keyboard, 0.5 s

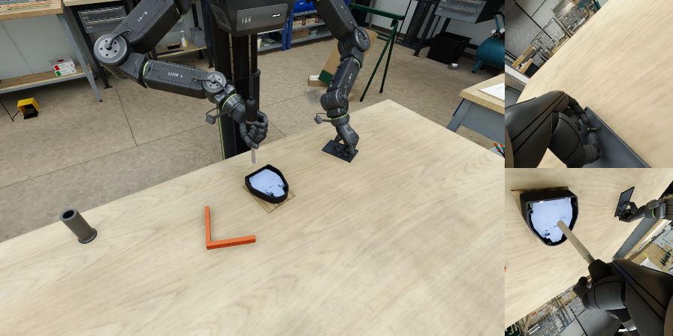R 10 406 506, 21 20 -96, 86 44 28, 0, tips 34 50 87, 16 29 62, 5 29 61, -8 26 59, -19 28 55. L 328 612 700, 0 100 -1, -59 1 81, 7, tips 15 -25 91, 15 -54 92, 5 -37 62, -8 -34 55, -18 -33 50. Base. Camera 617, -1 70 72, 100 1 0

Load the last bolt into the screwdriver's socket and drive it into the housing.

R> thumb 0 0 1 L> f5
